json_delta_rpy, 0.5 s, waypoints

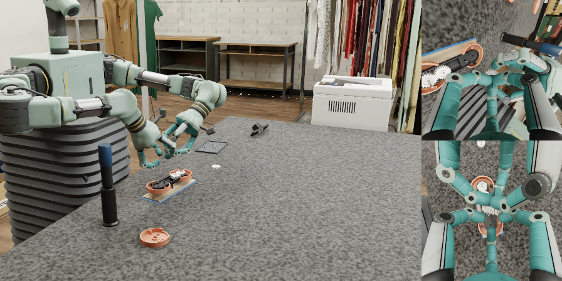R 482 -99 119, 20 54 -82, 67 -69 -29, 25, tips 0 -21 133, 18 10 133, -18 10 132. L 491 -77 143, -33 -69 -64, 39 -72 58, 0, tips 0 8 132, 7 -4 132, -7 -4 132. Base. Camera 1103 -1154 555, -38 88 -30, 92 40 0

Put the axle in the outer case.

{"right": {"position": {"x": -7.4, "y": -22.1, "z": 33.7}, "rotation": {"roll": -0.1, "pitch": 0.2, "yaw": -0.2}, "thumb": {"thumb_x": 0.0, "thumb_y": 0.5, "thumb_z": 0.0}, "index": {"index_x": 0.3, "index_y": -0.1, "index_z": 0.0}, "middle": {"middle_x": -0.1, "middle_y": 0.2, "middle_z": -0.1}}, "left": {"position": {"x": 0.5, "y": 0.7, "z": 0.8}, "thumb": {"thumb_x": 0.0, "thumb_y": -4.0, "thumb_z": -2.8}, "index": {"index_x": -5.0, "index_y": 5.0, "index_z": -4.0}, "middle": {"middle_x": 5.9, "middle_y": 1.1, "middle_z": -3.9}}}
